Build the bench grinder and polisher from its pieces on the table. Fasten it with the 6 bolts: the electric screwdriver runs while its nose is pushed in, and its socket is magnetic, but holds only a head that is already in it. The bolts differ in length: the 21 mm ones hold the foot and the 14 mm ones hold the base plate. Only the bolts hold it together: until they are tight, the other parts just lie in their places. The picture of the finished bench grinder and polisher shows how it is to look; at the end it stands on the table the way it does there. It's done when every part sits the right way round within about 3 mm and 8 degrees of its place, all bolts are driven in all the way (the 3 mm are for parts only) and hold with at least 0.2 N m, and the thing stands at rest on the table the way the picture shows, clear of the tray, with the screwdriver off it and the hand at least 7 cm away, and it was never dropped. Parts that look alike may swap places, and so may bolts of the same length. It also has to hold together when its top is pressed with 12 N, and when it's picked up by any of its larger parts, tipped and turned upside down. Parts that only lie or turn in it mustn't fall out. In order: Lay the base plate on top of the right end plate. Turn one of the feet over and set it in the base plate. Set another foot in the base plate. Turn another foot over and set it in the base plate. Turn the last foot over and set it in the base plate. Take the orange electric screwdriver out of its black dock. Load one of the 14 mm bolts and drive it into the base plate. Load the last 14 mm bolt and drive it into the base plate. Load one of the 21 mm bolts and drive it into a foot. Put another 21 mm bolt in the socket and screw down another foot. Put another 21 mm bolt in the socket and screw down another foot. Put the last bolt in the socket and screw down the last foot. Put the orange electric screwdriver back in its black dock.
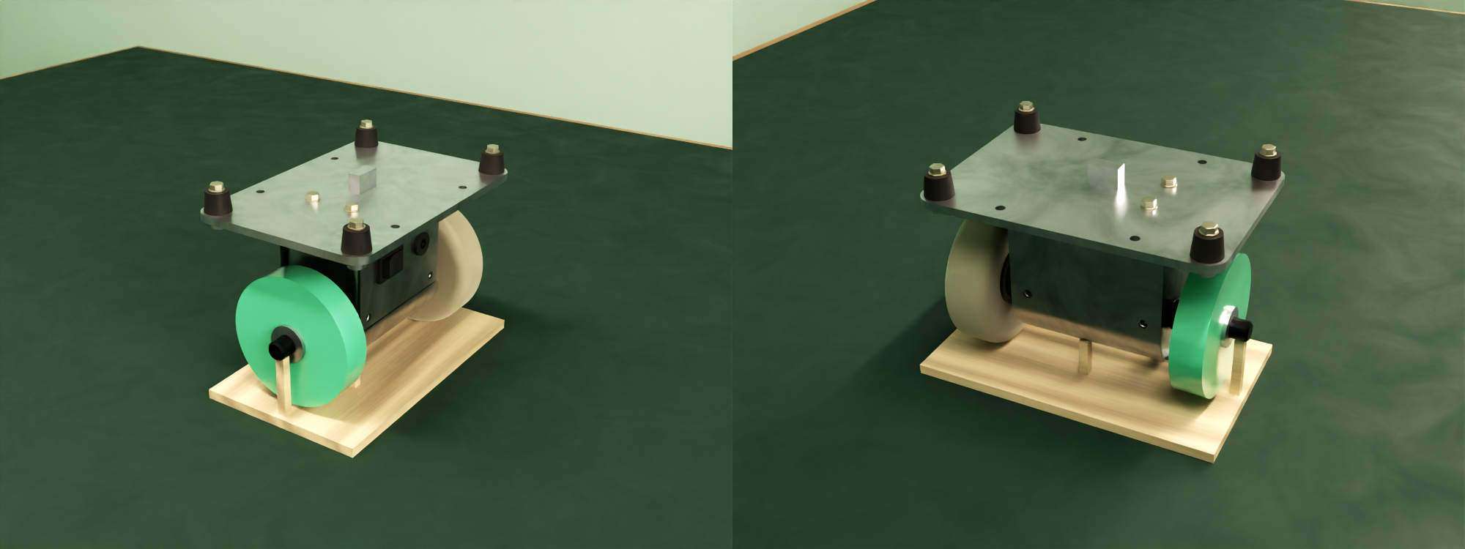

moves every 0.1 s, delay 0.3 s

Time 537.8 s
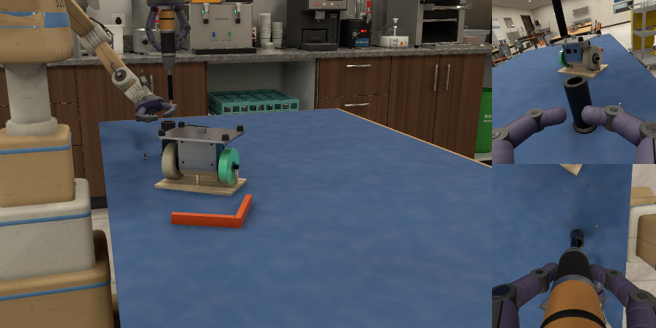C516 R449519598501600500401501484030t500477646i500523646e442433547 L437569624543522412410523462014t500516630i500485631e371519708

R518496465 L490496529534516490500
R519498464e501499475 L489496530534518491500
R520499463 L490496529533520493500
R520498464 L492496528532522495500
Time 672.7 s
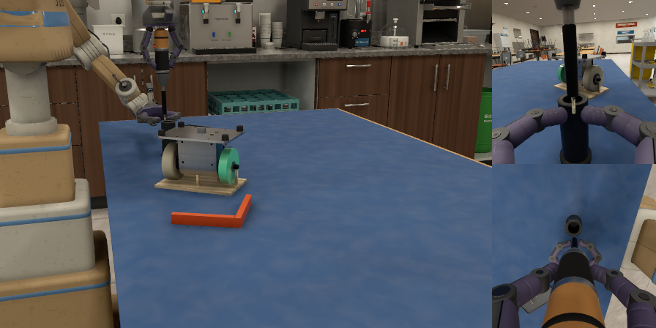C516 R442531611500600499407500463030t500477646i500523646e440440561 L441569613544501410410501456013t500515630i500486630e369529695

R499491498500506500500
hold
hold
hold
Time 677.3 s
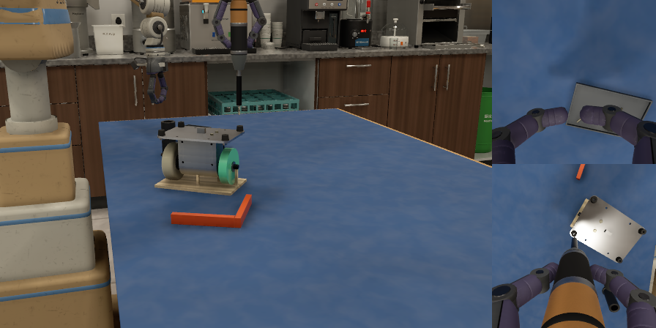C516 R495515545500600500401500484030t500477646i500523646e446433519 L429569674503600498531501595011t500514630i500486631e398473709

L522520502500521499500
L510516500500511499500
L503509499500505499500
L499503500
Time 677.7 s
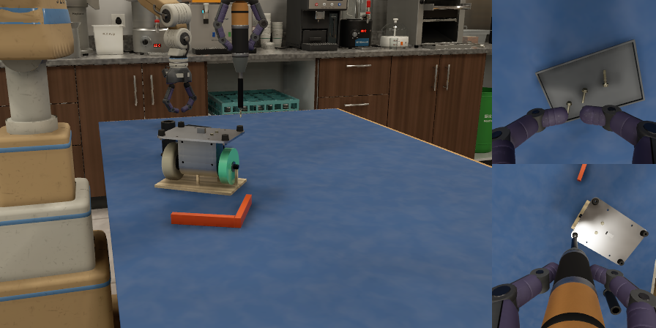C516 R496516545500600500401500484030t500477646i500523646e447434519 L445576678501600499572500569011t500514630i500486630e406477697

hold
hold
hold
hold
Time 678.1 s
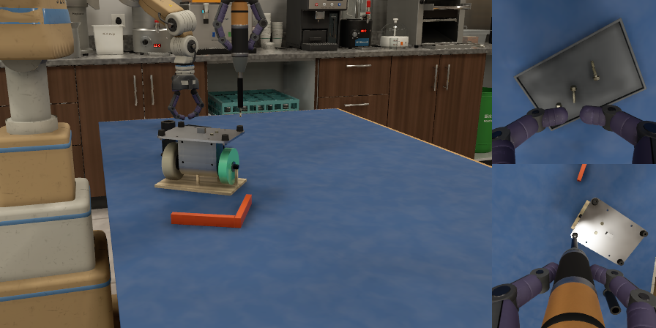C516 R495516545501600500401500484030t500477646i500523646e446433519 L450582679501600499582499557011t500514630i500486631e408480693

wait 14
R498499501
R498502501
R498506501
R497508501
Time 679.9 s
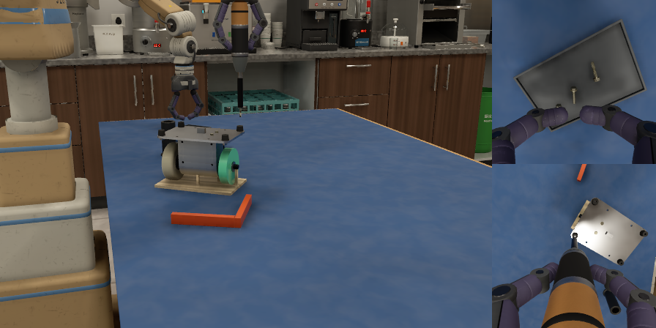C516 R495516545500600500401500484030t500477646i500523646e446433519 L450583679502600499582499558011t500514630i500486630e408480693

R497506501
R497502500
hold
hold
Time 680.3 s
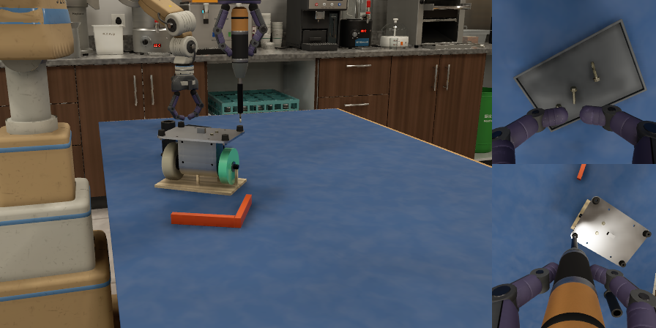C516 R495519545500600500401500484030t500477646i500523646e447435518 L450583679502600499582499558011t500514630i500486630e408480693

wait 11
R498498501
hold
R497499501
hold
R498499500
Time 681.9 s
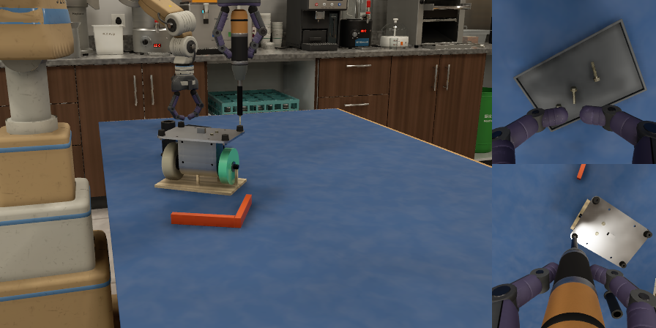C516 R495520545500600500401500484030t500477646i500523646e448436518 L450583679502600499582499558011t500514630i500486631e408480693

R498499500
R498499500
R498499500
R498499500
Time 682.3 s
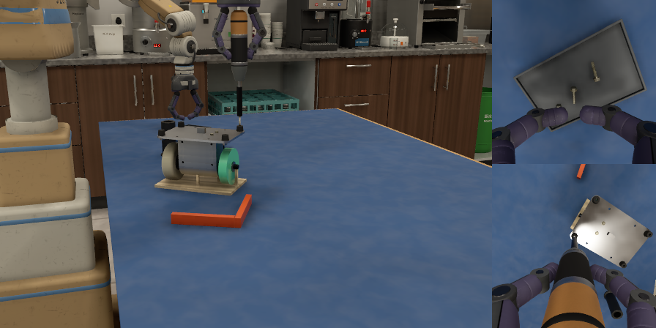C516 R495521546500600500401500484030t500477646i500523646e448436518 L450583679502600499582499558011t500514630i500486630e408480693

R498499500
R498499500
R498500500
R498500500
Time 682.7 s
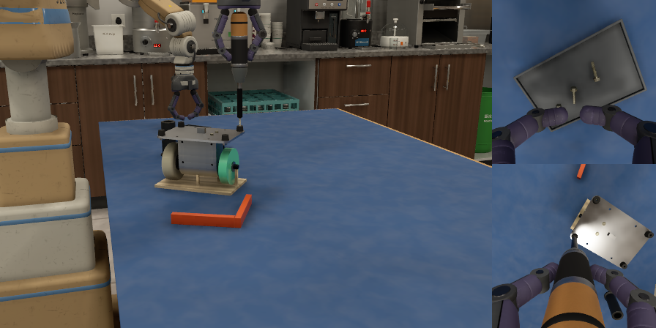C516 R495521545500600500401500484030t500477646i500523646e448436518 L450583679502600499582499558011t500514630i500486630e408480693

R498500501
R498500501
R498500500
R498499500
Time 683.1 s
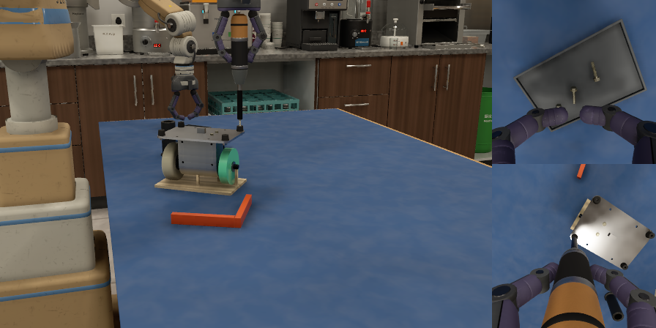C516 R495522545500600500401500484030t500477646i500523646e448437518 L450583679502600499582499558011t500514630i500486630e408480693

R498499500
Re503507503
R497499500
hold
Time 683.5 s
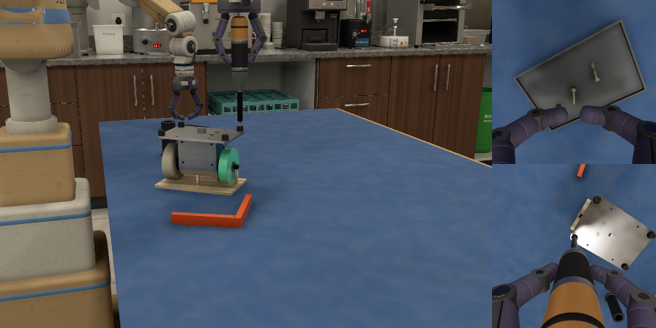C516 R495524545500600500401500484030t500477646i500523646e448438518 L450583679502600499582499558011t500514630i500486630e408480693

R498499501
R498499501
hold
R498497500
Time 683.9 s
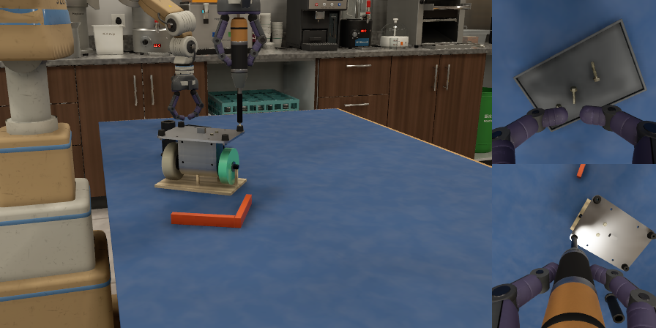C516 R495524545500600500401500484030t500477646i500523646e449439517 L450583679502600499582499558011t500514630i500486630e408480693

hold
hold
hold
hold
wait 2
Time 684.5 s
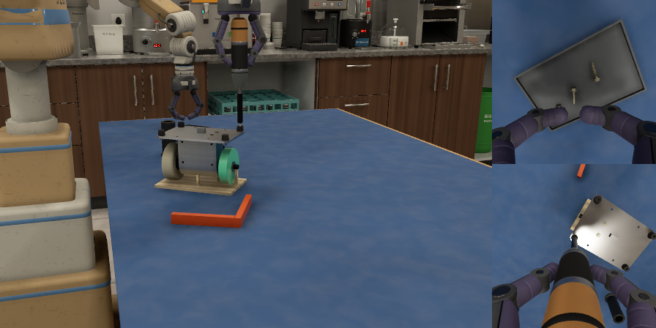C516 R495524545501600500401500484030t500477646i500523646e449439517 L450583679502600499582499558011t500514630i500486631e408480693

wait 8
R498498501
R499498502
R498498502
R497499502501500500500
R496499501
R496498500
R496498499i500466483
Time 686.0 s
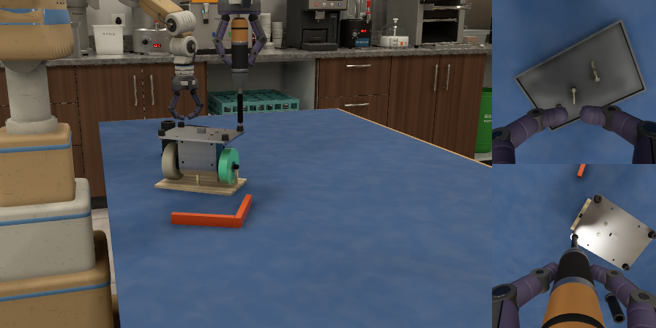C516 R495524546500600499401500484030t500477646i500523646e449439518 L450583679502600499582499558011t500514630i500486630e408480693

R497498498
R498498498
R500498499
R500498500
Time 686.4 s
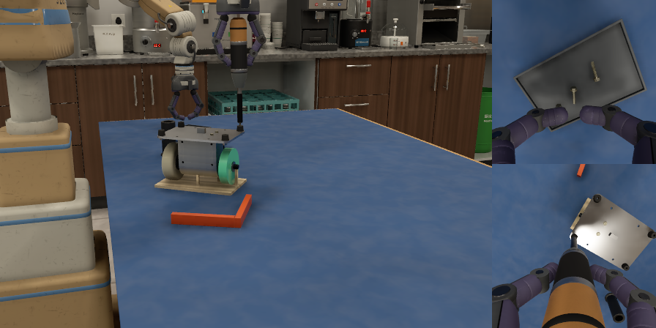C516 R495524546501600500401501484030t500477646i500523646e449439517 L450583679502600499582499558011t500514630i500486630e408480693

R500498501
R499498502
R498498502
R497498501
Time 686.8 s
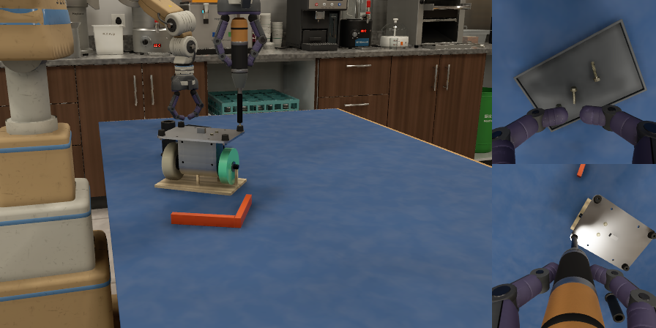C516 R495524545500600500401500484030t500477646i500523646e449439517 L449583679502600499582499558011t500514630i500486631e408480693

hold
hold
hold
hold
